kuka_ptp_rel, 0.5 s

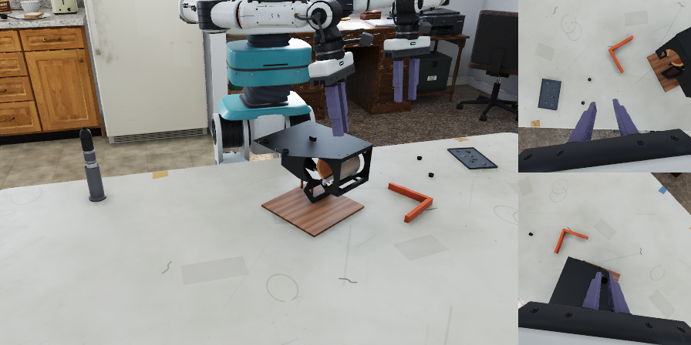R joints 94 0 -87 47 89 -81 6, 622 28 257, 17 16 -97, 66 -75 0, 16. L joints 108 78 -104 129 -93 86 -120, 383 331 237, 17 3 -98, 18 -98 0, 40. Torso joints 401. Base. Camera 1528 -378 659, -86 20 -47, 23 97 0

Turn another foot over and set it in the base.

R: PTP_REL {A1 0.51, A2 -0.69, A3 -4.95, A4 -0.79, A5 3.69, A6 3.59, A7 -0.05}
R: GRIP(11.0)
L: PTP_REL {A1 1.91, A2 -0.20, A3 1.34, A4 -0.50, A5 2.43, A6 2.22, A7 -0.54}
SET_torso({t1 -16.6})
